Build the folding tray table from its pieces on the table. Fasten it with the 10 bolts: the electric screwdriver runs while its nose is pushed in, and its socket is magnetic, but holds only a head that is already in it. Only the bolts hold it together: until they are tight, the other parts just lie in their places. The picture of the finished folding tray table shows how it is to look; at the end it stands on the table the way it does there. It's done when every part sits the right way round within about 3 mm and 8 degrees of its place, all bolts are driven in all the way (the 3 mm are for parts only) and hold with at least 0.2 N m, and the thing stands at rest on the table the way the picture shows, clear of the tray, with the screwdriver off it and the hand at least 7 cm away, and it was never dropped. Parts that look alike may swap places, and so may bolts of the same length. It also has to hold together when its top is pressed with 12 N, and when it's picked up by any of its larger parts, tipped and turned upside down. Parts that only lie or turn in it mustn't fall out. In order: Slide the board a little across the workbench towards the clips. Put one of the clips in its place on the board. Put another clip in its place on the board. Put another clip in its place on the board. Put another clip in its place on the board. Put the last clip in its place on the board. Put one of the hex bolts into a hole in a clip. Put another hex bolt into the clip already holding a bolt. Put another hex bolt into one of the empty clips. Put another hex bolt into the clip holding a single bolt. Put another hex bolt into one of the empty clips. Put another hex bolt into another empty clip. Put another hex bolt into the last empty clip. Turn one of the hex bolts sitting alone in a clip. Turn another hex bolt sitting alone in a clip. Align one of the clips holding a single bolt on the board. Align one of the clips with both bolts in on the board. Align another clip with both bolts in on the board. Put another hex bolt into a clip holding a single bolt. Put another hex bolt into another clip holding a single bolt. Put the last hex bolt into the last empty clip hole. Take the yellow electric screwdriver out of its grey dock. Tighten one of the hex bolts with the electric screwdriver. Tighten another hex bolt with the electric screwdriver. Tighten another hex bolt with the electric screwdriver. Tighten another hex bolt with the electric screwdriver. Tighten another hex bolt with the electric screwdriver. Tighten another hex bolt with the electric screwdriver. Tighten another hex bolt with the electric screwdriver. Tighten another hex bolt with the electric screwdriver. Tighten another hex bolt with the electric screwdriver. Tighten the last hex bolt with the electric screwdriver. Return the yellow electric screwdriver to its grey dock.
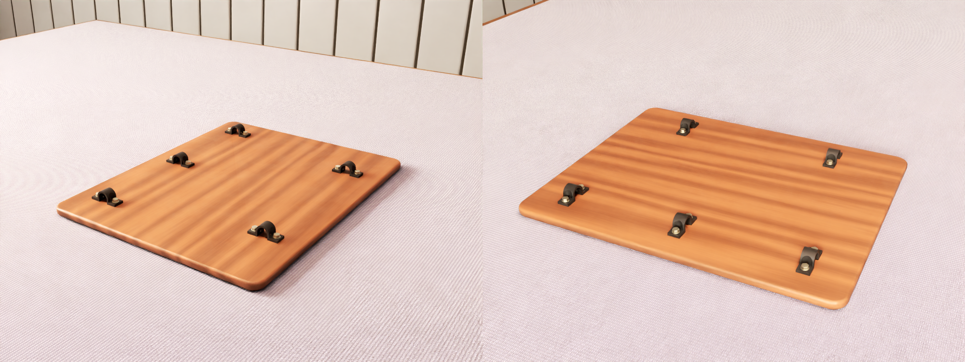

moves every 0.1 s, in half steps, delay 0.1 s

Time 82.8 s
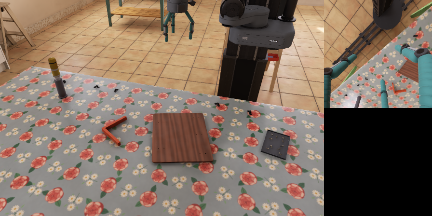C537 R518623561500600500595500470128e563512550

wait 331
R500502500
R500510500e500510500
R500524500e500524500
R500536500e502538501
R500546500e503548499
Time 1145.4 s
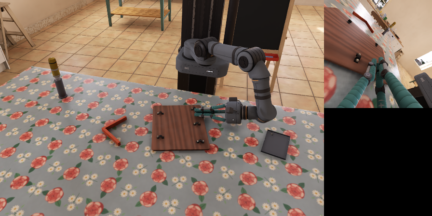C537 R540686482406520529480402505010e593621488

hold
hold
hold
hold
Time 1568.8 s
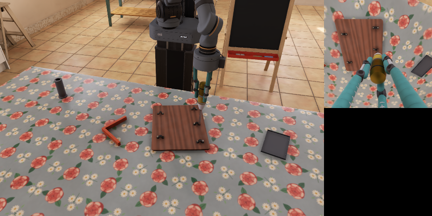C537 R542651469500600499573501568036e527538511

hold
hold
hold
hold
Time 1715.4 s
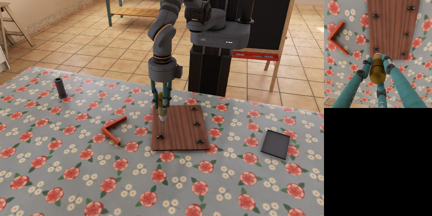C537 R500649447500600499573501568036e520547496

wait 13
R500498500
hold
R500500500
hold
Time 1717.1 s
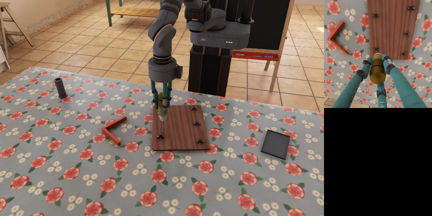C537 R500649447500600499573501568036e520547496

hold
hold
R500500500
hold
hold
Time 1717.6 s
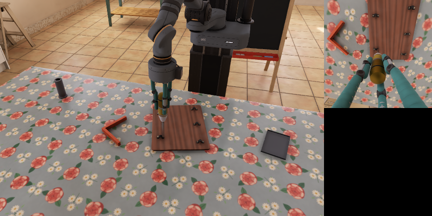C537 R500649447500600499573501568036e520547495

hold
hold
hold
hold
hold
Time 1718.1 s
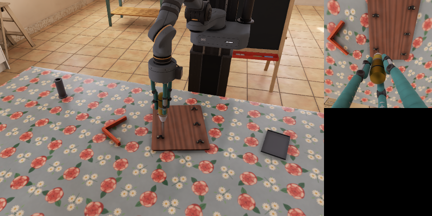C537 R500649447500600499573501568036e520547496

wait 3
R500502500
R500504500
R500506500
R500506500
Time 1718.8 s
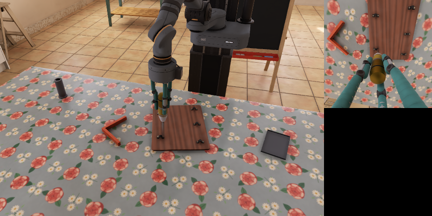C537 R500650447500600499573501568036e520547495

R500506500
hold
R500506500
hold
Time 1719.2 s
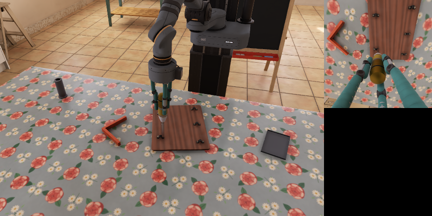C537 R500650447499600499573501568036e520547495

R502506501
hold
R501506498
hold
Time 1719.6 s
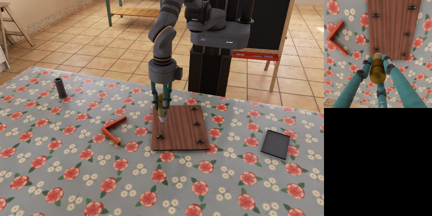C537 R500650447500600499573501568036e520548495

R501506498
hold
R501506498500500500500
hold
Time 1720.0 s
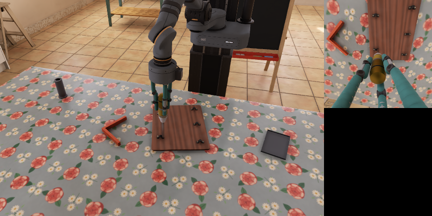C537 R500651447500600499573501568036e520548495

hold
hold
hold
hold
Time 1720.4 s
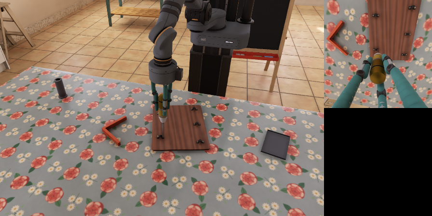C537 R500651447499600499573501569036e520548495

hold
hold
hold
hold
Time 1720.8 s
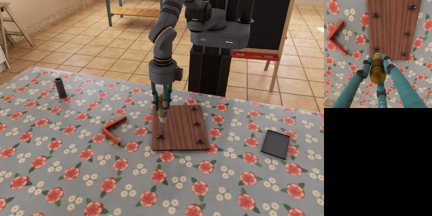C537 R500651447499600499573501569036e520548495

hold
hold
hold
hold
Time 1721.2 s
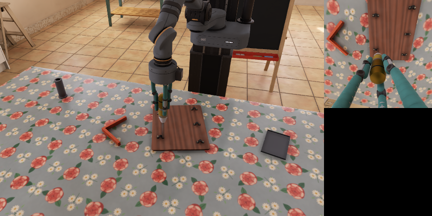C537 R500651447499600499573501569036e520548495

hold
hold
hold
hold
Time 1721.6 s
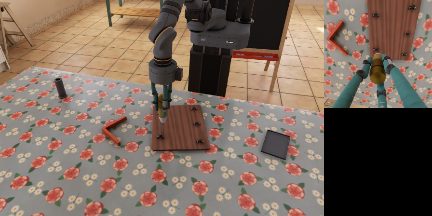C537 R500651447499600499573501568036e520548495

hold
hold
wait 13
R500506500
hold
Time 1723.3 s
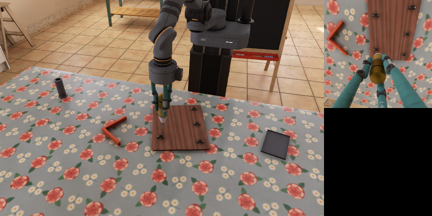C537 R500651447499600499573501568036e520548495

R501506498
R501506498
hold
hold
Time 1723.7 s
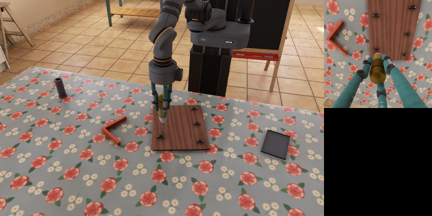C537 R500651447499600499573501568036e520548495

R500506500
R500508500
hold
hold
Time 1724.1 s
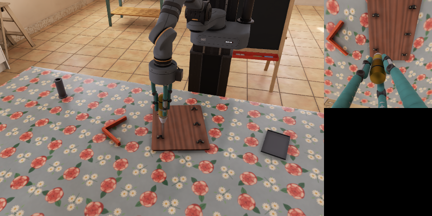C537 R500652447499600499573501568036e520548495

hold
hold
hold
R501508498
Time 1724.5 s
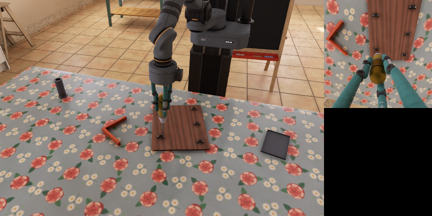C537 R500652447499600499572501569036e520548495

hold
hold
hold
hold
